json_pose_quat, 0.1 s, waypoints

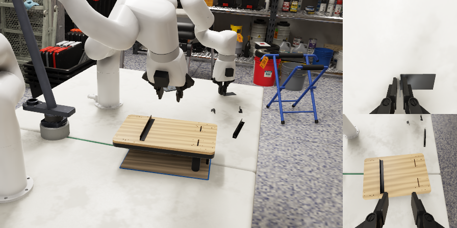R 442 -106 265, 0 50 -86, 100 0 0, 45. L 517 648 29, 0 1 -100, 82 58 1, 11. Camera 670 -1010 610, -22 89 -40, 96 26 5
{"right": {"position": [0.442, -0.106, 0.265], "rotation": [0.184, -0.683, -0.683, -0.183], "gripper": 0.045}, "left": {"position": [0.517, 0.648, 0.029], "rotation": [0.003, -0.460, -0.888, -0.005], "gripper": 0.011}}

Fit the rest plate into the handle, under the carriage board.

{"right": {"rotation": [0.183, -0.681, -0.685, -0.182]}, "left": {"position": [0.517, 0.648, 0.030], "gripper": 0.000}}
